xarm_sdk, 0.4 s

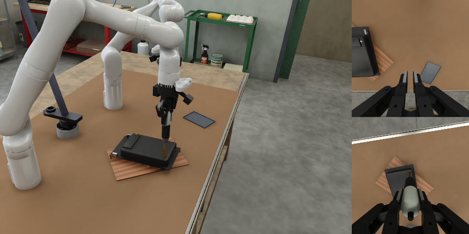R 514 -65 254, 0 -1 -100, -14 -99 1, 30. L 401 259 250, 0 0 -100, 0 100 0, 11. Camera 830 -972 829, -25 82 -51, 94 33 6
right.set_servo_cartesian([513.9, -64.8, 254.4, 179.4, -0.2, -8.1])
right.set_gripper_position(302)
left.set_servo_cartesian([401.2, 259.3, 249.6, 179.8, 0.2, 179.9])
left.set_gripper_position(109)

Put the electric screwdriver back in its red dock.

right.set_servo_cartesian([513.9, -64.8, 257.4, 179.5, -0.3, -8.2])
right.set_gripper_position(205)
left.set_gripper_position(543)
